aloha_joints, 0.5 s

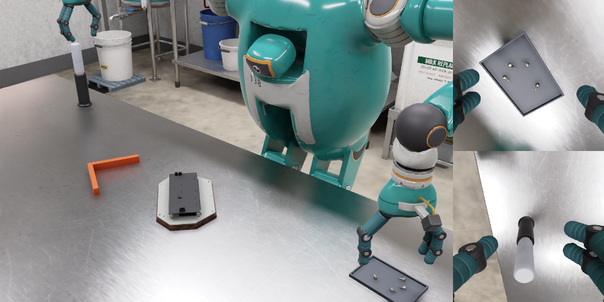R joints 65 132 -74 94 121 -75 -19, 252 -645 259, 0 0 -100, 100 -5 0, 62, tips 0 -38 145, 12 41 147, -12 41 146. L joints 55 98 -61 111 -89 67 -13, 384 445 84, 0 1 -100, 74 -68 -1, 92, tips 0 55 146, 12 -53 147, -12 -54 146. Torso joints 457. Base. Camera 1029 642 608, -66 -59 -47, -66 75 -1
[0.967, 1.705, -1.056, 1.929, -1.554, 1.163, -0.235, 0.73, 0.000, 0.055, 0.146, 0.012, -0.053, 0.147, -0.012, -0.054, 0.146, 1.140, 2.301, -1.296, 1.647, 2.119, -1.303, -0.329, 0.49, 0.000, -0.038, 0.145, 0.012, 0.041, 0.147, -0.012, 0.041, 0.146, 0.457, 0.000, 0.000, 0.000]

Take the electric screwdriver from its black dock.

[0.967, 1.705, -1.056, 1.929, -1.554, 1.163, -0.235, 0.73, 0.000, 0.055, 0.146, 0.012, -0.054, 0.147, -0.012, -0.054, 0.147, 1.098, 2.209, -1.390, 1.334, 2.187, -1.316, -0.299, 0.52, 0.000, -0.042, 0.145, 0.012, 0.041, 0.147, -0.012, 0.041, 0.147, 0.457, 0.000, 0.000, 0.000]
